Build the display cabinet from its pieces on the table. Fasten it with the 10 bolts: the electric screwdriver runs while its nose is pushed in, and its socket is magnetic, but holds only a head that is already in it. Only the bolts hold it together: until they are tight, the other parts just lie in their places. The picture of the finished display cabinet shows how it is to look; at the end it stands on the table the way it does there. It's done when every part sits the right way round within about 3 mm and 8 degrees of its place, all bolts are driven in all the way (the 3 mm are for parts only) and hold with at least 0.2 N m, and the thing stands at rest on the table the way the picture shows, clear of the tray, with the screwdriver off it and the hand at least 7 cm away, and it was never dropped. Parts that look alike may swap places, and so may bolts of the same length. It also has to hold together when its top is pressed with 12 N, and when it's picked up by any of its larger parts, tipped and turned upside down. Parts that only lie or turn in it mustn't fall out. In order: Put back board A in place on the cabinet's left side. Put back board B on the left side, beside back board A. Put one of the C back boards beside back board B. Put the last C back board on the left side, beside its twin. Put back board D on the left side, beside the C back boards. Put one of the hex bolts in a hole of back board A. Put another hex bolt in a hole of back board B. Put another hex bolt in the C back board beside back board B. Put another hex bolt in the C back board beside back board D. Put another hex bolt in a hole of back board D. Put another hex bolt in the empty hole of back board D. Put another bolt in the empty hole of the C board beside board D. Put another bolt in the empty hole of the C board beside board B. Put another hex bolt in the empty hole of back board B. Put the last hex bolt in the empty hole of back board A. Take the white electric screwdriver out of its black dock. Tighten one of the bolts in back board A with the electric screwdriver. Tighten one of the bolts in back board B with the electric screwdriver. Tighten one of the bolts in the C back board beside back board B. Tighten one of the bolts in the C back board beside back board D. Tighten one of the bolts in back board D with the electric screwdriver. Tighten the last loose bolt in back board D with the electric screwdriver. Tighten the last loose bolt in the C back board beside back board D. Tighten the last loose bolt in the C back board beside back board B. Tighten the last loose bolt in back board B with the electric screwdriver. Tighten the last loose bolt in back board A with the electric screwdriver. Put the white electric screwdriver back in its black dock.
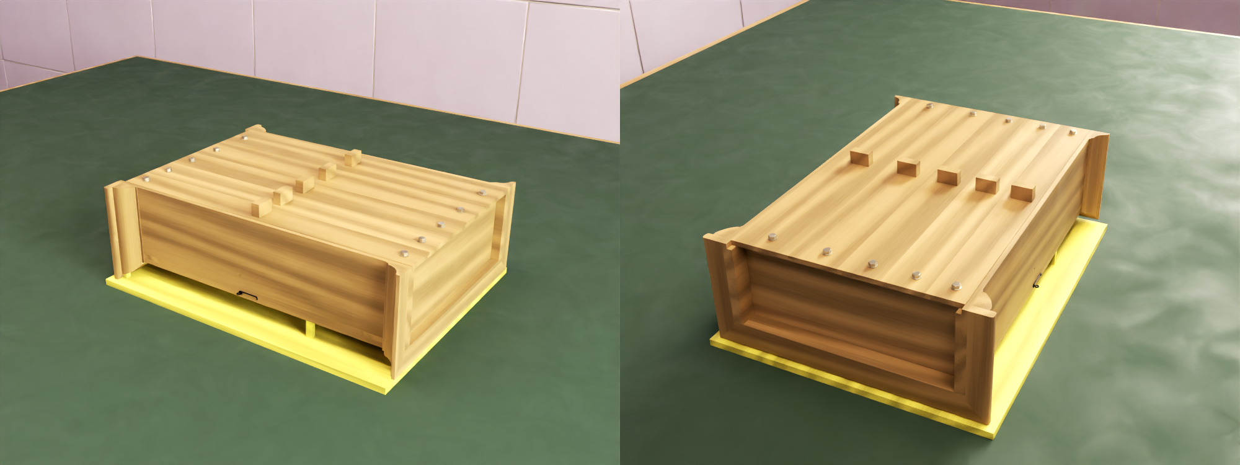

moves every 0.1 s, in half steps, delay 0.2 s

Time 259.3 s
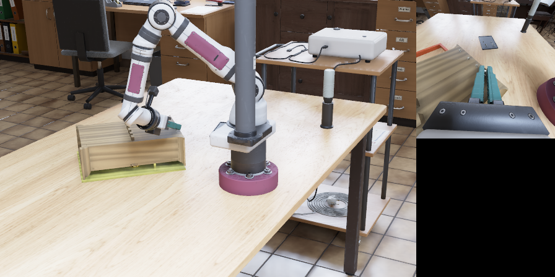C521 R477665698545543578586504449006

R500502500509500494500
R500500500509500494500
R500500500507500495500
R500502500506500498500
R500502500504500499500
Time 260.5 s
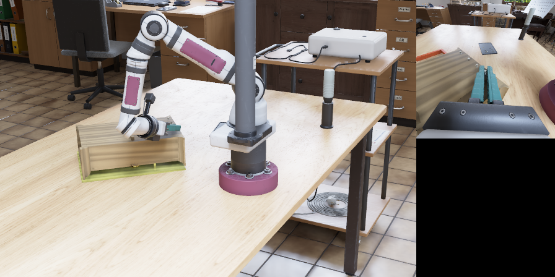C521 R477666698547532582586504449006

hold
hold
hold
hold
hold
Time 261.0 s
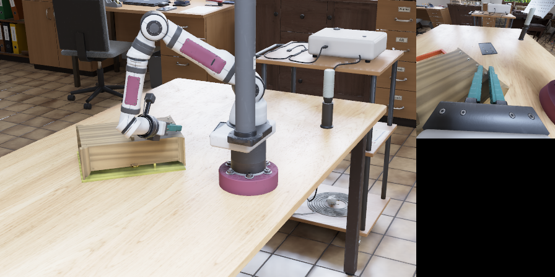C521 R477666698547532582586504449013

hold
hold
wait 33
R500496500
R499490503
R494482513496500501500
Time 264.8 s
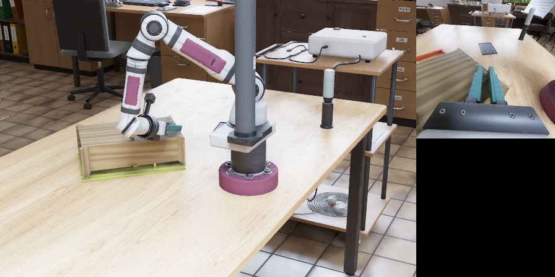C521 R477665698547532582586504449013

R491474532491500506500
R486474553485500510504
R485482572477500513500
R487490587474498515500
R492498594472498517500
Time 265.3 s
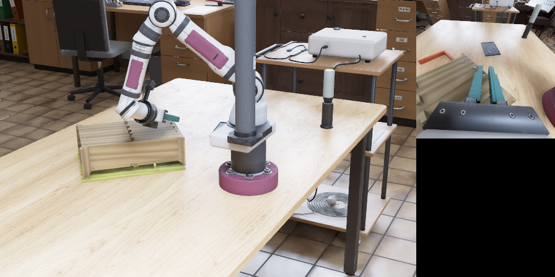C521 R475660706545542579586504449014

R499504595471498518500
R508508596471498518500
R516512595471498520500
R520518589471498520503
R528524583471498520500
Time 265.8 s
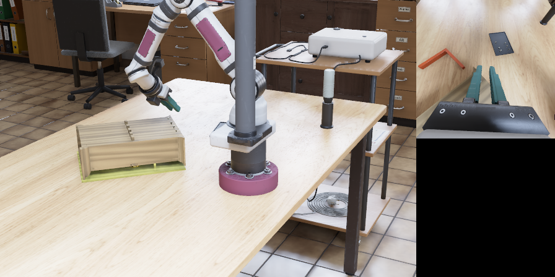C521 R475661731537568563585502447017

R538532580471498518500
R544538575471500518497
R552540566471500520500
R557542557473498519500
R561542551474498517500
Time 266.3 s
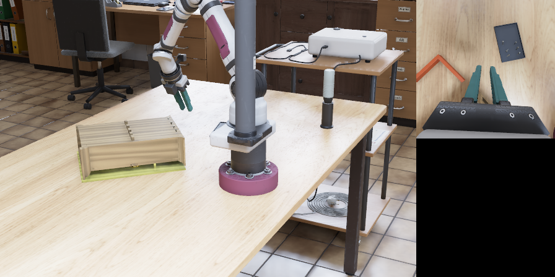C521 R484669752524589540584501446020

R565542545474500517500
R567542540474500517500
R569540533474500517500
R569538527474500517500
R559532520479500513500
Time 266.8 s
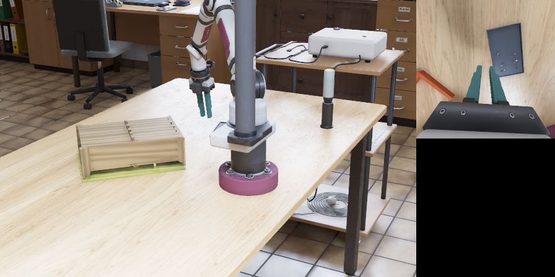C521 R501681764509598516584501446017

R542524514486500508500
R524514508491500506500
R512506502
hold
R500500500
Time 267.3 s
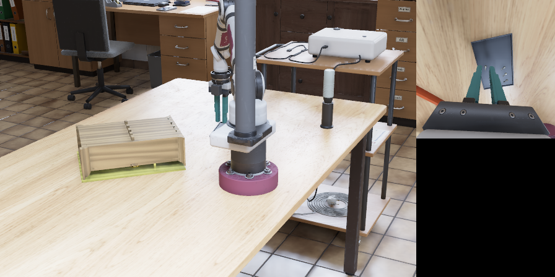C521 R513687768500600500584500446017

hold
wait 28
R500502500500500500493
R500504500
R500508500
R500510500500498500500
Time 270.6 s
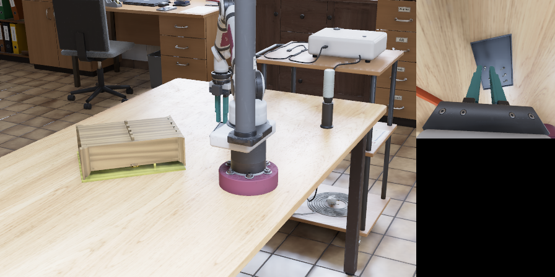C521 R513687768500600500584500446017

R500512500
R498514501
R498514501
R500514500
R500514500
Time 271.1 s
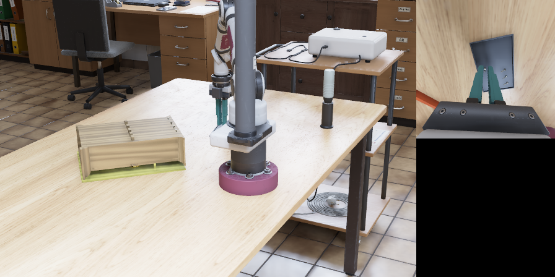C521 R513691768500600500585500447010

R500510500
R500506500
hold
hold
R500500500500500500490
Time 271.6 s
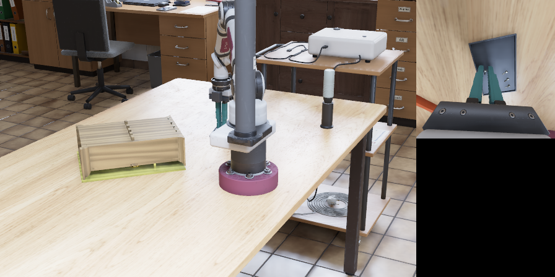C521 R513693768500600500585500447010

hold
hold
hold
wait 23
R500496500
R500492500
